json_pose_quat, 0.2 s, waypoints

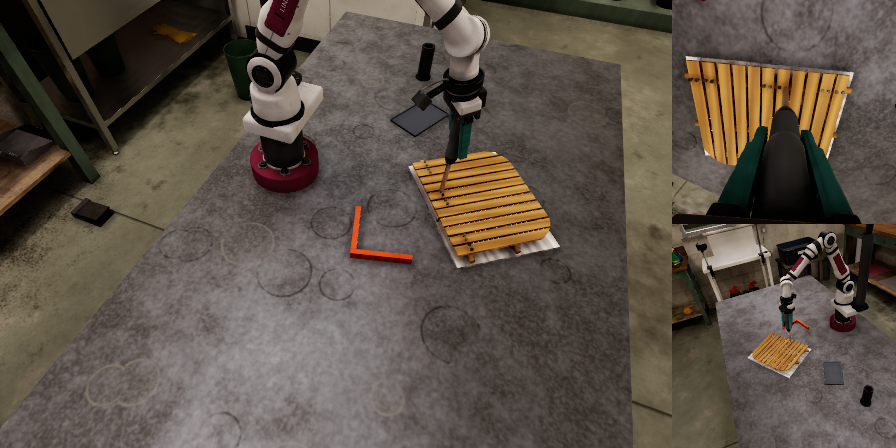R 396 44 174, 16 11 -98, -58 82 0, 34. Camera 403 -648 745, -23 56 -79, 93 38 0
{"arm": {"position": [0.396, 0.044, 0.174], "rotation": [0.092, -0.301, 0.949, 0.027], "gripper": 0.034}}

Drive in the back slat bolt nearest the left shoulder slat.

{"arm": {"position": [0.396, 0.044, 0.171], "gripper": 0.025}}
